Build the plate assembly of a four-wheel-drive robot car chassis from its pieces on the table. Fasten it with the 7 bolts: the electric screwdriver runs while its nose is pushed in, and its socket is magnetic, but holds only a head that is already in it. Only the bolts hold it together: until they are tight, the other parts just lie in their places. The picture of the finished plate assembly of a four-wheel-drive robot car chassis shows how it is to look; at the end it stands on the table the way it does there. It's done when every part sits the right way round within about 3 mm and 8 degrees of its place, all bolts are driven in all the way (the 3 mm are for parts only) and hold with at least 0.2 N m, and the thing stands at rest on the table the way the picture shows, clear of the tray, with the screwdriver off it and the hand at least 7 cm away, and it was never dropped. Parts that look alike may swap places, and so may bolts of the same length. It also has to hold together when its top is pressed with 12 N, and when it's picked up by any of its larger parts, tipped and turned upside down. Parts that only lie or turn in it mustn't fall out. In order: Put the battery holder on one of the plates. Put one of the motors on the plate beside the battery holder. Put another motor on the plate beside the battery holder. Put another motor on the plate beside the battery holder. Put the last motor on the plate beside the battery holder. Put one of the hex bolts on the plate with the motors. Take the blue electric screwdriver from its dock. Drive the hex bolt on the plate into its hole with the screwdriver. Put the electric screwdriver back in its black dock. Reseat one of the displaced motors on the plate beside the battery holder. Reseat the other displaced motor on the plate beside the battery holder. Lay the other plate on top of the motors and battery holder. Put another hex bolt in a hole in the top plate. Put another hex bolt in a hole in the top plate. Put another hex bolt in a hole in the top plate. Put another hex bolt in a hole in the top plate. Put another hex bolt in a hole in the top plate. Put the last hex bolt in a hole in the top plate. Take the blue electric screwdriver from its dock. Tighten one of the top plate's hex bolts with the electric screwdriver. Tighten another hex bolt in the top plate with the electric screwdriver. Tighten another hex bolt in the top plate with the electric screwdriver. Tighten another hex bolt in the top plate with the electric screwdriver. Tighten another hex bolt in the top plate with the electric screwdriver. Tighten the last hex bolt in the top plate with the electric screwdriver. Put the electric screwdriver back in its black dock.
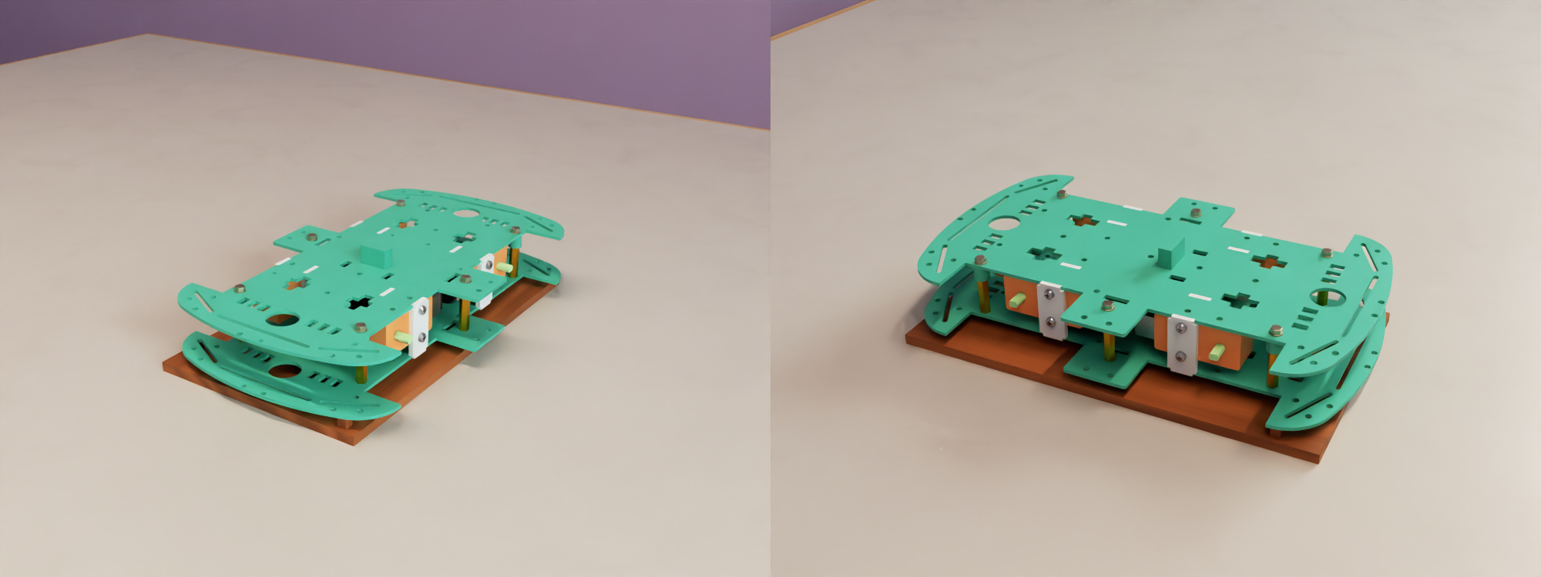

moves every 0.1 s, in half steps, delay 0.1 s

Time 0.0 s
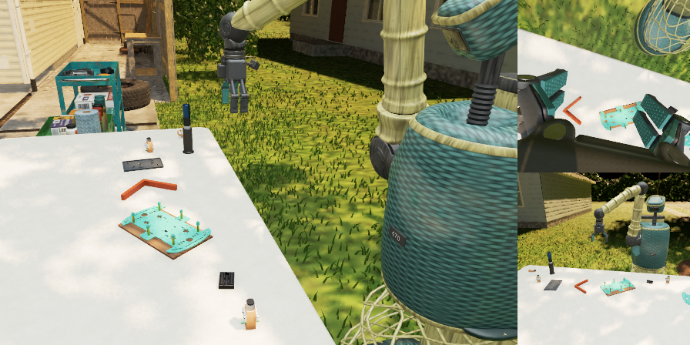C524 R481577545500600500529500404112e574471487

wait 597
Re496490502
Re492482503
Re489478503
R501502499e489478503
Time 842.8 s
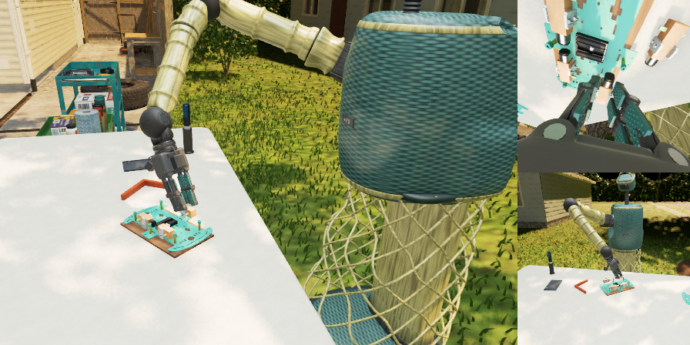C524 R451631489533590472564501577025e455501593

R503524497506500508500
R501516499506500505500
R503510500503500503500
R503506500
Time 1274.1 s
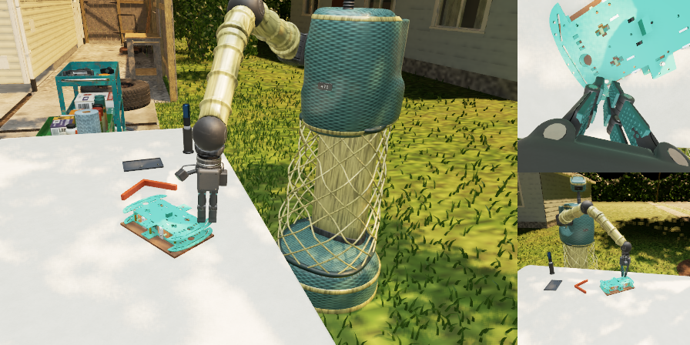C524 R467635482495600500490500599011e488508578

hold
hold
hold
hold
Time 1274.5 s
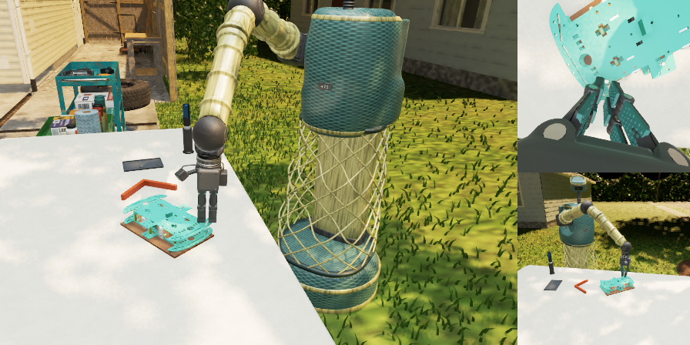C524 R467635482495600500490500599011e488508578

hold
R500498500
R500494500
R500484500500500500503
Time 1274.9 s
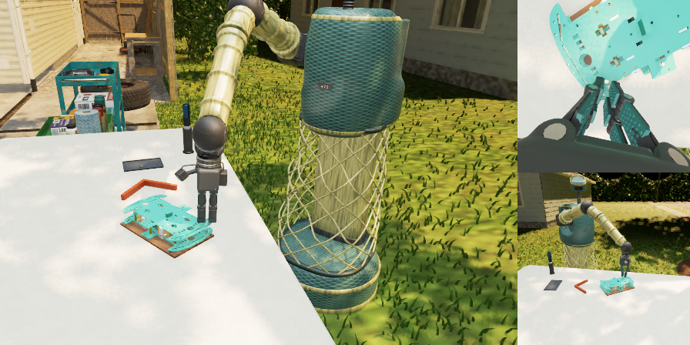C524 R467635482495600500490500599011e488507578

R501468499
R501450499
R499434499500500500496
R497428500
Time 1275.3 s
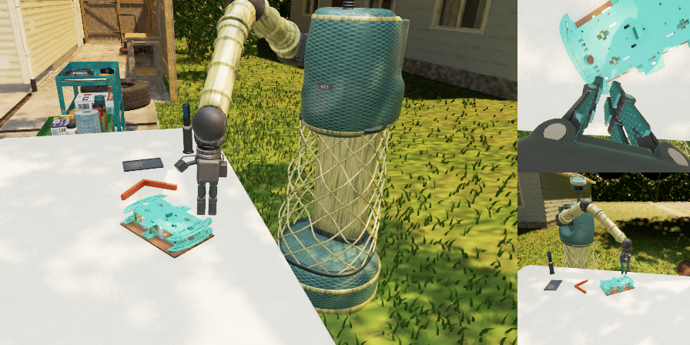C524 R467625481495600500490500599014e488501581

R499434501
R500450500
R500466500
R500482500
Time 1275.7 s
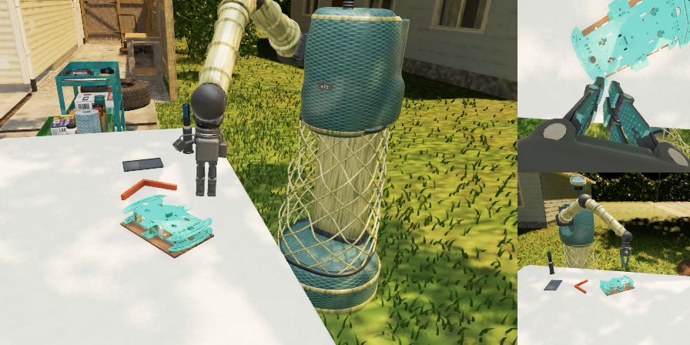C524 R467614481495600500490500599011e489495583

hold
hold
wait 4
R497500503
R489500512501502499500
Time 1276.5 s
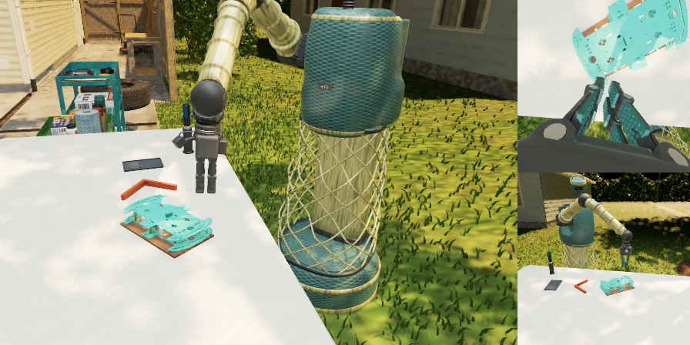C524 R467613481495600500490500599011e489494584

R476500524504504496500e485494511
R461500540505506494500
R447500555507508490500e470486521
R434500570509510487500e464484527
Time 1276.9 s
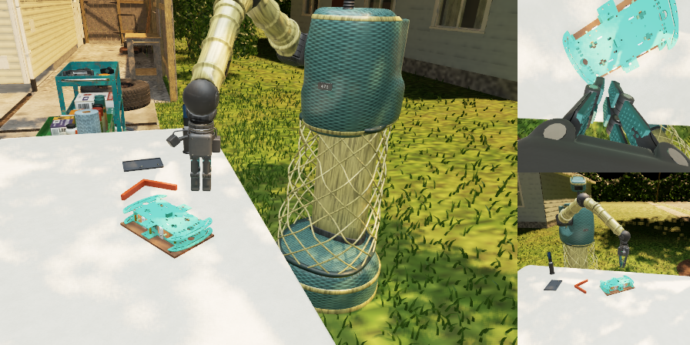C524 R460613488498600503493497600010e484492587

R426500581509514484500e456482533
R421502596509516481500e447480541
R416500607509518478500e443478548
R413498619506520476500e440478554
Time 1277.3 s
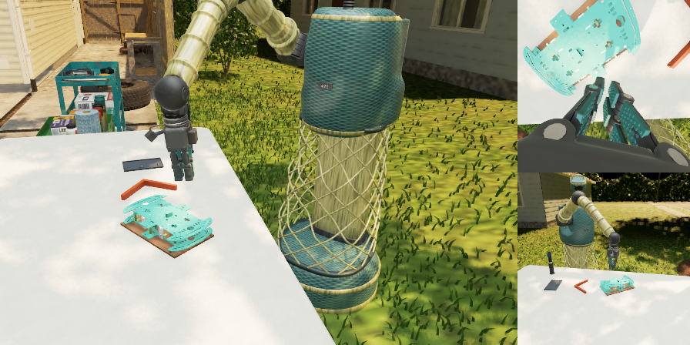C524 R444613507511599508503491600010e473487595

R415496626504522471500e438478559
R420494633503524470500e435478565
R423492635500526467500e435480571
R431494635496528466500e435484574
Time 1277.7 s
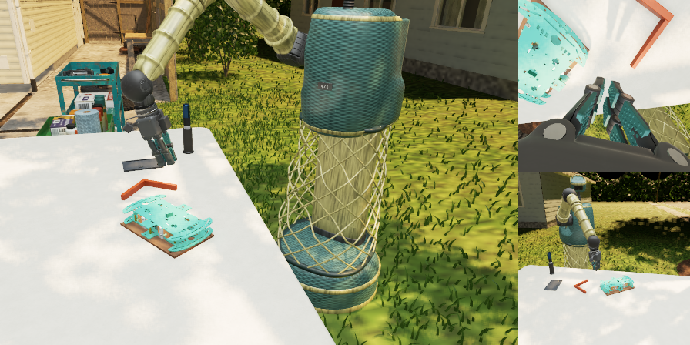C524 R427613534533594506517487598011e459482610

R437492635491530465500e437484578
R442492631489530468500e440486581
R448492626484532470500e443488583
R456494620483532471500e446492583
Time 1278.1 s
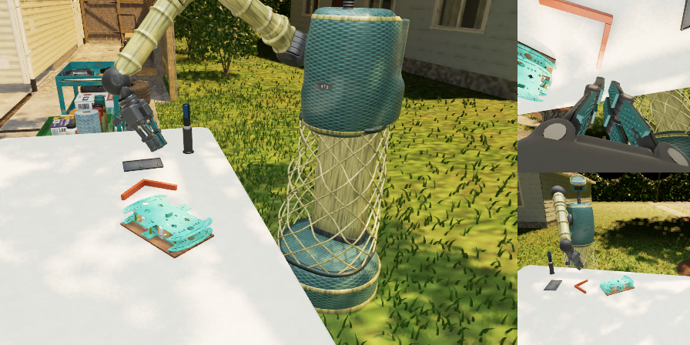C524 R414611562554583489536489593010e446479628

R461494611480532474500e451496580
R464494602479532475500e455498576
R468494595479532478500e461500573
R470496586481530482500e464502570
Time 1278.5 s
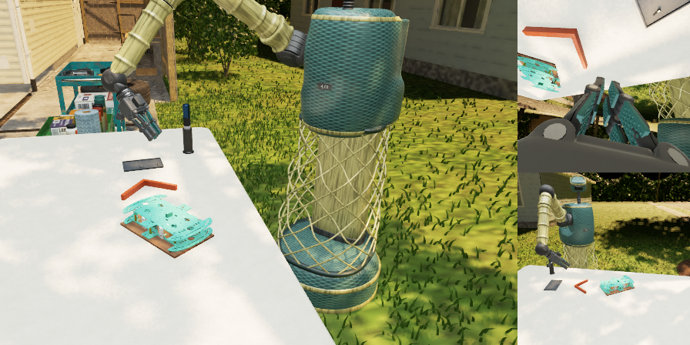C524 R406610583563570466554493584010e439478641

R477500576482528487500e470504562
R479498565483524489500e474504555
R484500556485520492500e479506546
R487500547488518495500e485506538
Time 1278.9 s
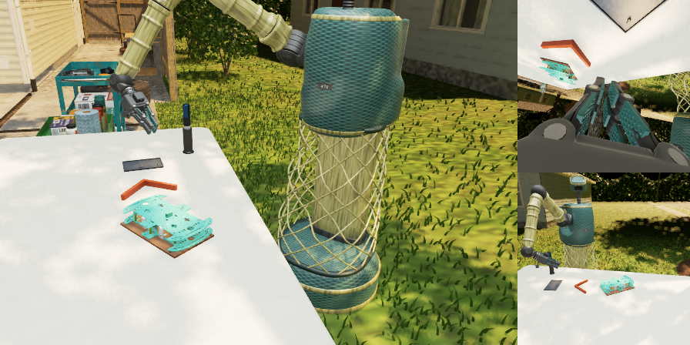C524 R400609602559555441571498570010e431479657

R490500534491514495500
R494498522494510497500e491504519
R496500510
R500500503
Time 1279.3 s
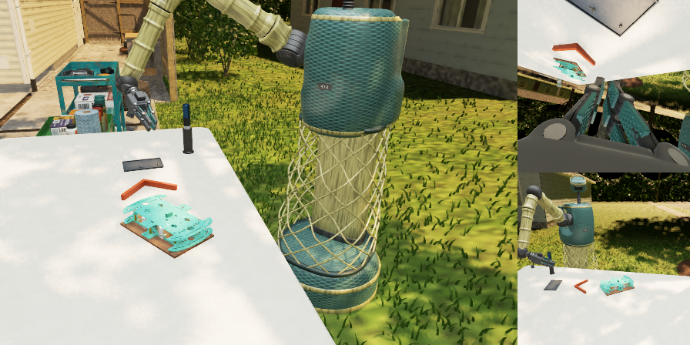C524 R398610609554550433578500563010e429479662

hold
hold
hold
hold
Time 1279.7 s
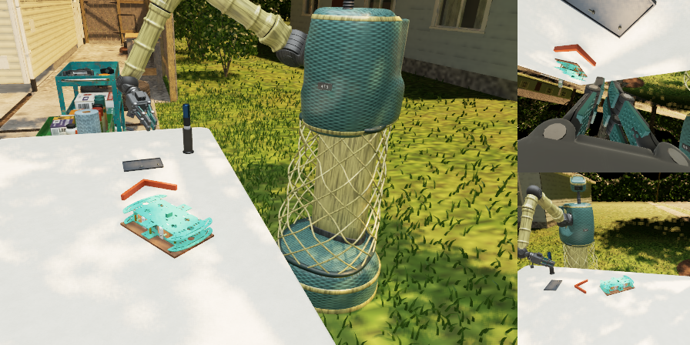C524 R398610609554550433578500563010e429479662

R501502499
R503508500
R501520501
R500534500
